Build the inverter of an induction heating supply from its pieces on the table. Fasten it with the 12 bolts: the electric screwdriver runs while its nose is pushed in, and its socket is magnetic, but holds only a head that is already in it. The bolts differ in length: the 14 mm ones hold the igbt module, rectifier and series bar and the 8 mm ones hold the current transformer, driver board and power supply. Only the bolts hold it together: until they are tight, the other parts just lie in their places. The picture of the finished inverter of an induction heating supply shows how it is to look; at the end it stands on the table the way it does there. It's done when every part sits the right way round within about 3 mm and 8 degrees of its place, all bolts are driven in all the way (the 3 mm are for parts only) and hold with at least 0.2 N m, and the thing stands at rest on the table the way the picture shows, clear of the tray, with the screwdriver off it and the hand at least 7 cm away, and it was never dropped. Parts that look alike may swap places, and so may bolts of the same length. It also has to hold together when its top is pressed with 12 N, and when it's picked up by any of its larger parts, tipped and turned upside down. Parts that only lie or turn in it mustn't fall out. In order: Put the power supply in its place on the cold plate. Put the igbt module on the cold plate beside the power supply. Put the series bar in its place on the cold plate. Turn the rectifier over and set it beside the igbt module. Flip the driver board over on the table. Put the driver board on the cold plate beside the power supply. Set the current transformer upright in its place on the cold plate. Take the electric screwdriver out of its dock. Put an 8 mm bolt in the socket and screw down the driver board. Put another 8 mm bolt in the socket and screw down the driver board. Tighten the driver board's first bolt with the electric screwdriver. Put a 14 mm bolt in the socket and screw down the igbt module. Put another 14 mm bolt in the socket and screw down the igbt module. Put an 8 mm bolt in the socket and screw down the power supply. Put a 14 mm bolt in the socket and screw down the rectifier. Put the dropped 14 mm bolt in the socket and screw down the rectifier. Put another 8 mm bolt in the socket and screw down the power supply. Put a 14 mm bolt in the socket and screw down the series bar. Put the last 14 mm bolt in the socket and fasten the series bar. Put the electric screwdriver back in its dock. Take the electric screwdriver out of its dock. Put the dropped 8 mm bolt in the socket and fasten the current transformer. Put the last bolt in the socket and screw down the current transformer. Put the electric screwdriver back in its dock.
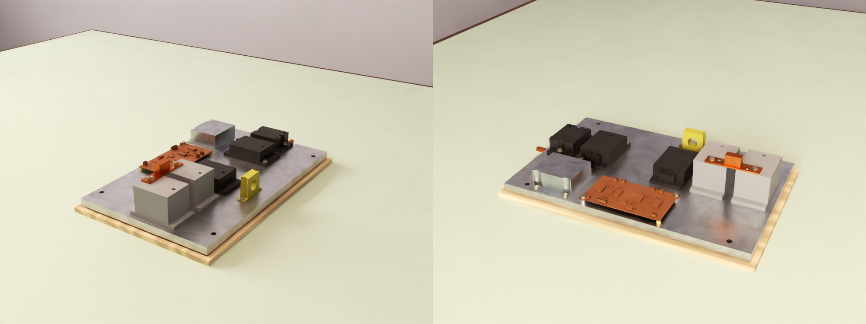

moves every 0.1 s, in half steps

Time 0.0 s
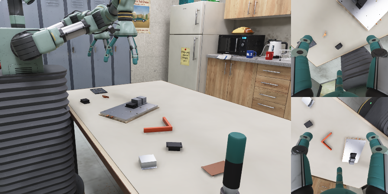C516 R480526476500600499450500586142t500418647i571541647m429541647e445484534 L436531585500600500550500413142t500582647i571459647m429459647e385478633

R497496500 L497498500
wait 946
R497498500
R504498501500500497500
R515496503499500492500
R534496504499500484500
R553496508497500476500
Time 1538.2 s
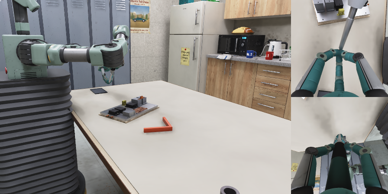C516 R451547583472581551407463508027t500478646i519510646m483511645e463523487 L440576604529581449462461416000t500504645i505499645m495496646e362531671

hold
L500494497
hold
hold
L497496500
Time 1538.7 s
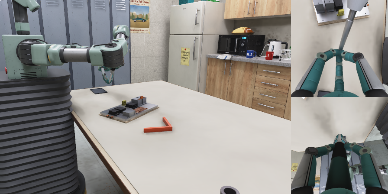C516 R451547583472581551407463508027t500478646i519510646m483511645e463523487 L440576604529581449462461416000t500504645i505499645m495496646e363531671

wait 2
L496496499
L495496497
L498498496
hold
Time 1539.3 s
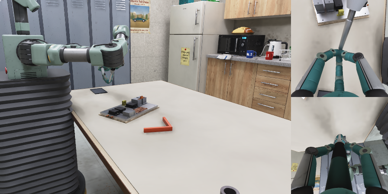C516 R451547583472581551407463508027t500478646i519510646m483511645e463523487 L440576604529581449462461416000t500504645i505499645m495496646e363531671

L501500498
L500498500
L499496502
hold
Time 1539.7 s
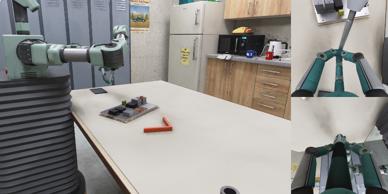C516 R451548583472581551407463508027t500478646i519510646m483511645e463523487 L440576604529581449462461416000t500504645i505499645m495496646e363531671

L496494502
L496496499
L495496497
L496498495
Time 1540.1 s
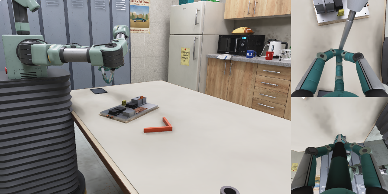C516 R451547583472581551407463508027t500478646i519510646m483511645e463523487 L440576604529581449462461416000t500504646i505499645m495496646e363531671

hold
Ri463479471 L498498496
hold
L498496499
hold
L498494499
hold
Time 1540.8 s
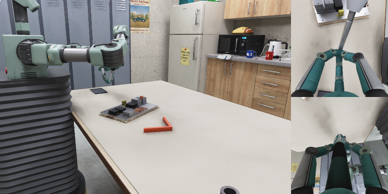C516 R451547583472581551407463508027t500478646i519510646m483511645e463522487 L440576603529581449462461416000t500504645i505498645m495496646e363531671

L497498500
L496502502
L494506505
L493512507
L490518515
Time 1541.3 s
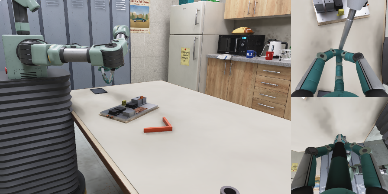C516 R451548583472581551407463508027t500478646i519510646m483511645e463523487 L440577604529581449462461416000t500504646i505499645m495496646e362531671

L486526524
L481530533
L478532538
Ri463480471 L481526533
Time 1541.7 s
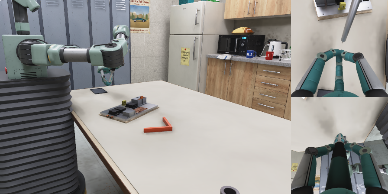C516 R451548583472581551407463508027t500478646i519510646m483511645e463523487 L437581609529581449462461416000t500504646i505499645m495496646e358534673

hold
hold
L496500502
hold
